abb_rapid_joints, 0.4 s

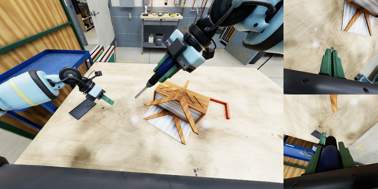R joints 139 38 -92 104 -57 65 125, 470 -44 348, 0 57 -82, -87 -41 -28, 34. L joints 99 57 -76 106 -74 65 8, 492 184 144, 0 -59 -81, -57 -66 49, 2. Torso joints 401. Base. Head 3 48. Camera 195 4 544, 67 4 -74, 5 -100 0
T_ROB_R: MoveAbsJ [138.7,37.6,-92.1,104.4,-56.8,64.6,125.2], vmax, fine, tool0;
T_ROB_R: g_MoveTo 34.0;
T_ROB_L: MoveAbsJ [98.5,56.8,-76.3,105.8,-74.4,65.0,7.6], vmax, fine, tool0;
T_ROB_L: g_MoveTo 1.8;
Set_torso [401.2];
Set_base [0.0,0.0,0.0];
Set_head [3.1,47.8];

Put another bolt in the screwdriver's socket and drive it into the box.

T_ROB_R: MoveAbsJ [138.8,37.7,-92.0,104.4,-56.7,64.6,125.2], vmax, fine, tool0;
T_ROB_R: g_MoveTo 24.3;
T_ROB_L: MoveAbsJ [95.2,55.0,-72.8,108.6,-74.4,61.4,-14.2], vmax, fine, tool0;
T_ROB_L: g_MoveTo 0.0;
Set_base [0.0,-0.1,0.0];
